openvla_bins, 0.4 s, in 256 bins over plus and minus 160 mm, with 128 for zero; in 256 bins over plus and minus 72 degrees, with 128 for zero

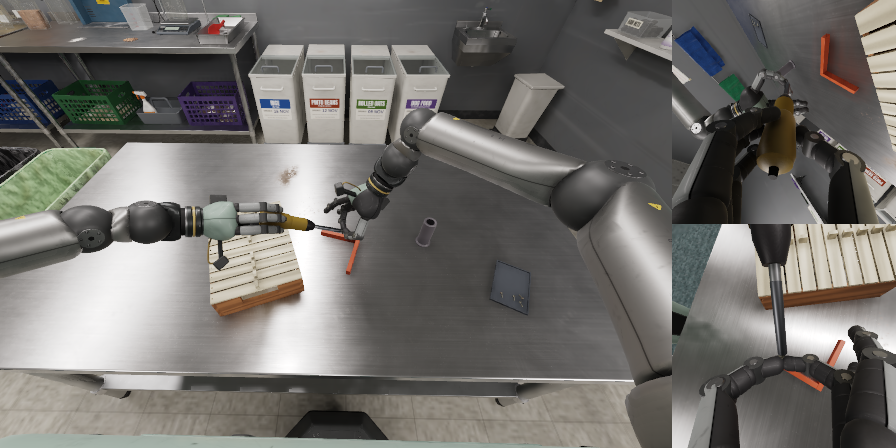R 18 19 688, -51 67 54, -29 -72 63, 0, tips 0 -9 129, 23 78 145, 0 5 131, -23 84 143. L -136 -7 589, 86 -2 51, -51 12 85, 30, tips 0 20 144, 23 -13 144, 0 -28 146, -23 -14 145. Base. Camera 696, 0 -66 -75

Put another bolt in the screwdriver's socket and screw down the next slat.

128 128 128 128 128 128 1 128 128 128 128 128 128 128 128 128 128 128 128 130 129 130 128 128 128 31 128 128 128 128 128 128 128 128 128 128 128 128 128 128 128
